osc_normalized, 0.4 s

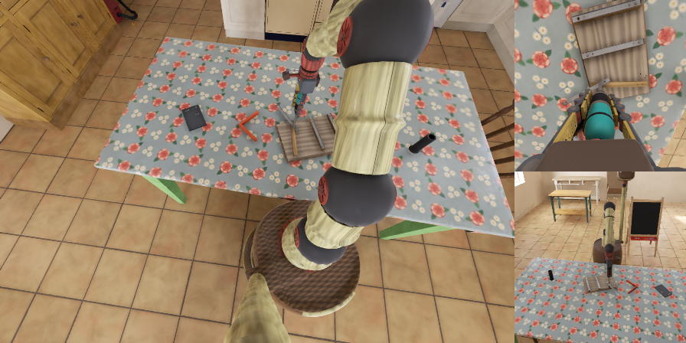R 564 -197 928, 1 2 -100, -96 27 0, 34. Base. Camera 33 171 1623, 38 -13 -91, -31 -95 0

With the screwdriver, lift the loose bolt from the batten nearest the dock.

[0.000, 0.000, 0.000, 0.000, 0.000, 0.000, 1.00, 0.000, 0.000, 0.000]
